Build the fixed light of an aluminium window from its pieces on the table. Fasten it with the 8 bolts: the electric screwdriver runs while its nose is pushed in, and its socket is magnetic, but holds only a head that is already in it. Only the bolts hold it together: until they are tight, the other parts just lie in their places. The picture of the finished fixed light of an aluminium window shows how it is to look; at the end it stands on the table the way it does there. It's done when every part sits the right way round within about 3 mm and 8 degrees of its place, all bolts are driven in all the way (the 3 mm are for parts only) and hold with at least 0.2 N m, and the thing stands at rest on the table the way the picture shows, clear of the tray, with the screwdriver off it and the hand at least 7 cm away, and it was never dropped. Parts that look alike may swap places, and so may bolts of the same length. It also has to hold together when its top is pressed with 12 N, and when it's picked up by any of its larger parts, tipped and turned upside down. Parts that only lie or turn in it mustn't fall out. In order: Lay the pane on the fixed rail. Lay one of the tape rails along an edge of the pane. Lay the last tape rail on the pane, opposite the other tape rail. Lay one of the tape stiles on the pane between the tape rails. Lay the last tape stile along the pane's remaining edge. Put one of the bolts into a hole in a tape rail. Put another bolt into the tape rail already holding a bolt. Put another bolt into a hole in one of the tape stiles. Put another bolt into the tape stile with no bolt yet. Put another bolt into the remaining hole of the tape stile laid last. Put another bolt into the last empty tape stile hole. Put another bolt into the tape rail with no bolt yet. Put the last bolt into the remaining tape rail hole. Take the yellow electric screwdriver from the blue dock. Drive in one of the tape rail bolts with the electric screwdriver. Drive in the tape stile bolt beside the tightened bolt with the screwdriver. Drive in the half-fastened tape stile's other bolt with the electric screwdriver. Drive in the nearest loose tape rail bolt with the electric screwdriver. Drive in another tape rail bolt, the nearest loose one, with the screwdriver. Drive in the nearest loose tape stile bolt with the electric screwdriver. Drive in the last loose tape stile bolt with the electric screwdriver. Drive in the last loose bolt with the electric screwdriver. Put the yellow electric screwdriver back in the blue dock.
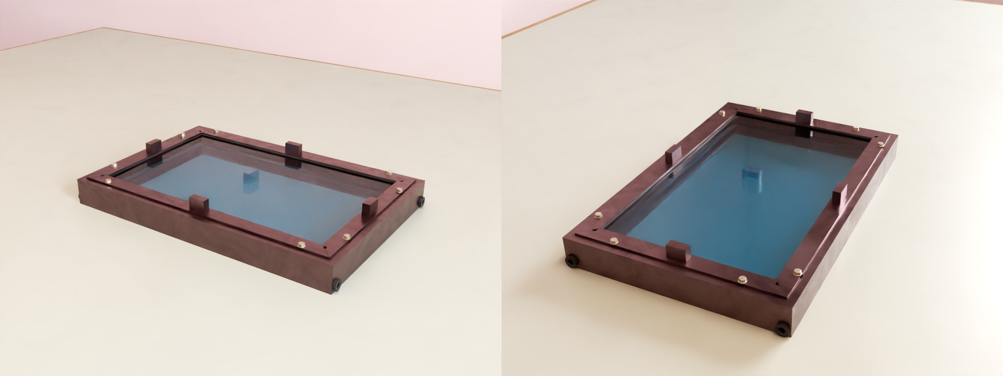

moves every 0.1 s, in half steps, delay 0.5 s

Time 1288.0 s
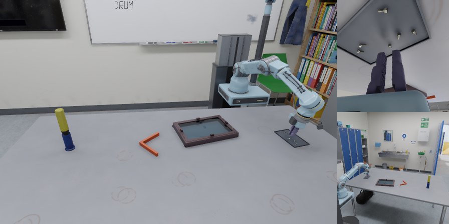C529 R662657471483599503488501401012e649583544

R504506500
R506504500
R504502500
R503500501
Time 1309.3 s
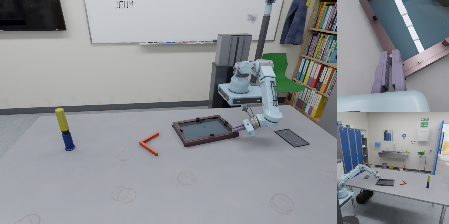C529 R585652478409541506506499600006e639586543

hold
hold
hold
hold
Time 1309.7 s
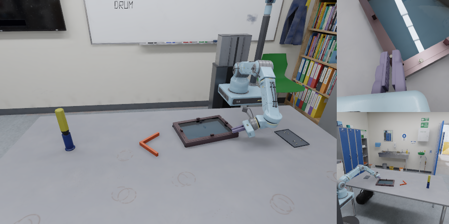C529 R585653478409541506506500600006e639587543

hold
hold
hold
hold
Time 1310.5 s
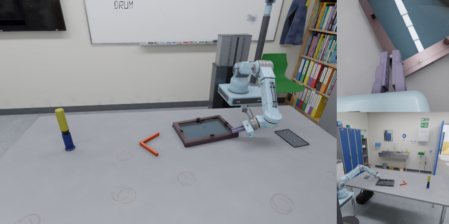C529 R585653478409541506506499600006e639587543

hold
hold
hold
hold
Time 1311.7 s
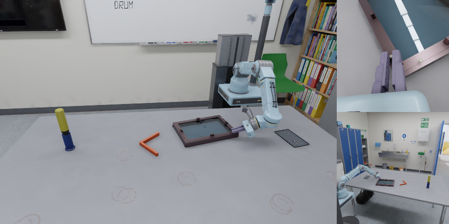C529 R585653478409541506506499600006e639587543

hold
hold
hold
hold
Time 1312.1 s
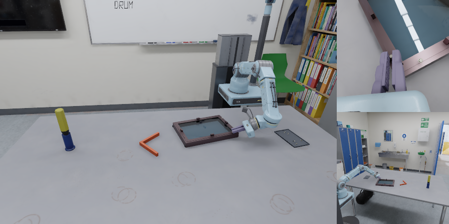C529 R585653478409541506506499600006e639587543

hold
hold
hold
hold
hold
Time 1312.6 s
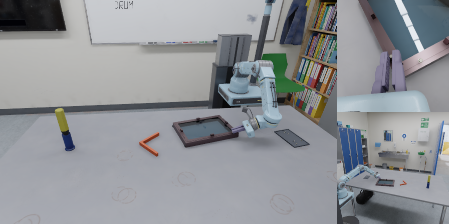C529 R585653478409541506506499600006e639587543

hold
hold
hold
hold
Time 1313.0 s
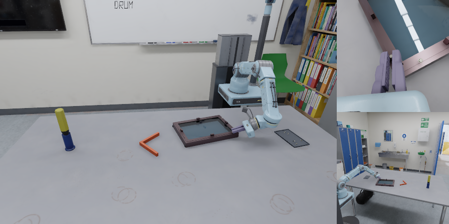C529 R585653478409541506506499600006e639587543

hold
hold
hold
hold
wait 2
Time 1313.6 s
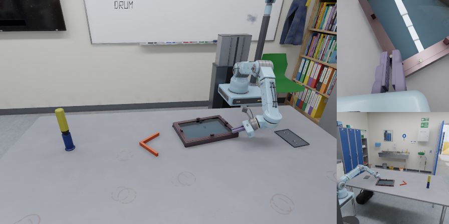C529 R585653478409541506506499600006e639587543

hold
hold
hold
hold
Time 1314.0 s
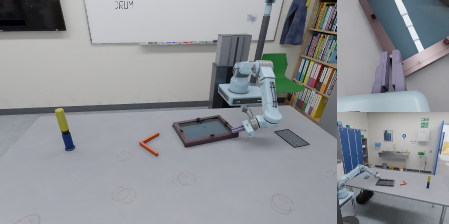C529 R585653478409541506506499600006e639587543

hold
hold
hold
hold
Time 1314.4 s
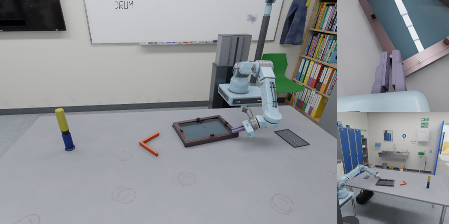C529 R585653478409541506506499600006e639587543

hold
hold
hold
hold
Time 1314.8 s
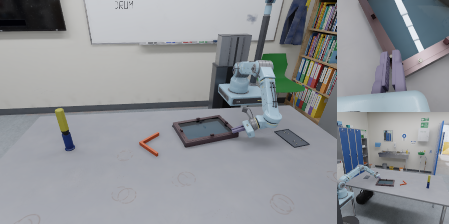C529 R585653478409541506506499600006e639587543

hold
hold
hold
hold
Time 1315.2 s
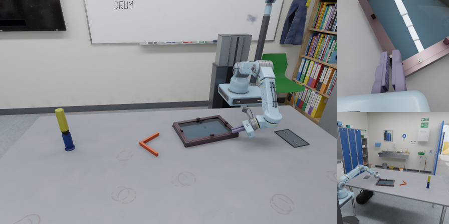C529 R585653478409541506506499600006e639587543

hold
hold
hold
hold
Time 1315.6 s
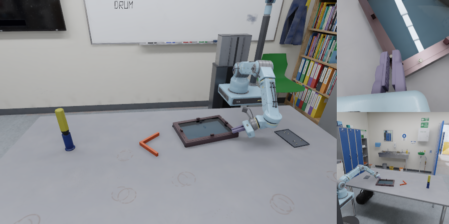C529 R585653478409541506506499600006e639587543

hold
hold
hold
hold
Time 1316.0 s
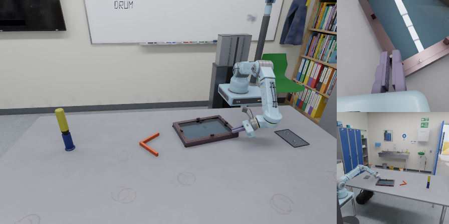C529 R585653478409541506506499600006e639587543

hold
hold
hold
hold
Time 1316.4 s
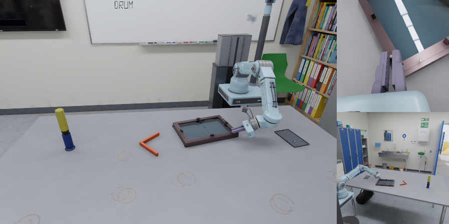C529 R585653478409541506506499600006e639587543

R500502500
R500506500
hold
R500502500500500500514
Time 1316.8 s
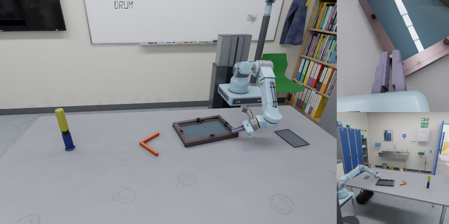C529 R585653478409541506506499600006e639587543

R500502500500500500506
hold
hold
hold
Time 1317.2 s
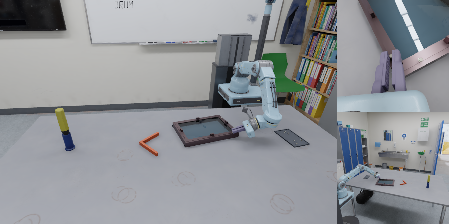C529 R585654478409541506506499600006e639587542

R501500502
R504496505
R506492504
R508486499
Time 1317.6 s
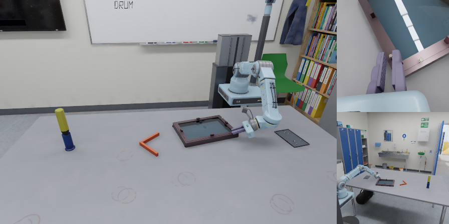C529 R585654478409541506506499600012e639588542

R508486499
R508488499
R506488500497502499500
R507486497490504497500
